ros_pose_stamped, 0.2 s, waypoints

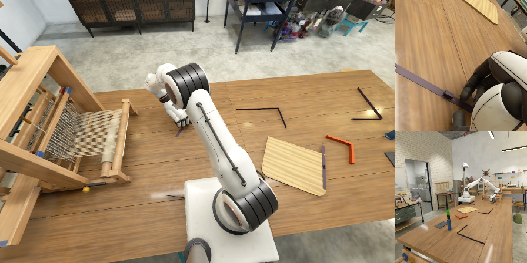R 576 174 8, 0 0 -100, -61 -79 0, 9, tips 24 45 155, 25 88 157, 9 62 105, -14 57 94, -30 56 85. Base. Camera 11 150 789, 53 -6 -85, -12 -99 0
pose: {position: {x: 0.5761, y: 0.1739, z: 0.0077}, orientation: {x: -0.946, y: 0.323, z: 0.000, w: 0.002}}
gripper: {position: 0.0092}
thumb: {thumb_x: 0.0242, thumb_y: 0.0446, thumb_z: 0.1545}
index: {index_x: 0.0247, index_y: 0.0883, index_z: 0.1569}
middle: {middle_x: 0.0091, middle_y: 0.0619, middle_z: 0.1051}
ring: {ring_x: -0.0138, ring_y: 0.0573, ring_z: 0.0941}
little: {little_x: -0.0302, little_y: 0.0559, little_z: 0.0845}
base: {forward: 0.0000, left: 0.0000, turn_left: 0.000}

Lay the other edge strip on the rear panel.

pose: {position: {x: 0.5736, y: 0.1687, z: 0.0077}, orientation: {x: -0.946, y: 0.323, z: 0.000, w: 0.002}}
gripper: {position: 0.0087}
thumb: {thumb_x: 0.0243, thumb_y: 0.0450, thumb_z: 0.1543}
index: {index_x: 0.0244, index_y: 0.0883, index_z: 0.1568}
middle: {middle_x: 0.0091, middle_y: 0.0619, middle_z: 0.1052}
ring: {ring_x: -0.0138, ring_y: 0.0573, ring_z: 0.0942}
little: {little_x: -0.0300, little_y: 0.0559, little_z: 0.0846}
base: {forward: -0.0001, left: 0.0000, turn_left: 0.000}
